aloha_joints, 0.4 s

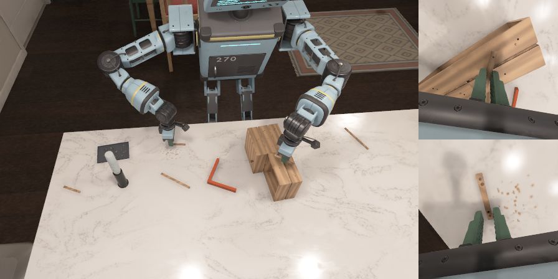R joints 97 70 -101 122 -111 70 -28, 373 -336 24, 0 0 -100, 99 -11 0, 19. L joints 114 20 -91 69 -90 89 -80, 608 130 178, 0 -1 -100, 79 -61 0, 9. Torso joints 423. Base. Camera 1225 -214 1166, -60 4 -80, 8 100 -1
[1.996, 0.356, -1.587, 1.197, -1.569, 1.550, -1.388, 0.08, 1.695, 1.230, -1.766, 2.128, -1.932, 1.221, -0.486, 0.17, 0.423, 0.000, 0.000, 0.000]

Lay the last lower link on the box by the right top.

[1.978, 0.353, -1.594, 1.190, -1.580, 1.530, -1.399, 0.06, 1.669, 1.215, -1.775, 2.103, -1.955, 1.195, -0.483, 0.16, 0.423, 0.000, 0.000, 0.000]
